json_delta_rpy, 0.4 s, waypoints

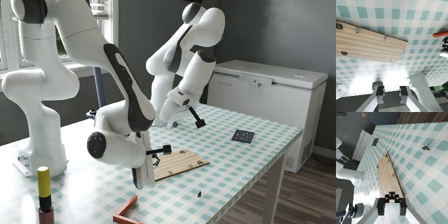R 479 -235 131, 3 87 -49, 53 -43 -74, 23. L 448 -86 211, -34 -13 -93, 5 -99 12, 25. Camera 1085 -1031 635, -55 78 -31, 81 59 5

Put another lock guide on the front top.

{"right": {"position": {"x": -25.1, "y": 74.5, "z": 18.9}, "rotation": {"roll": 14.5, "pitch": -20.2, "yaw": 5.9}, "grip": 0.22}, "left": {"position": {"x": 0.1, "y": 0.0, "z": 0.1}}}
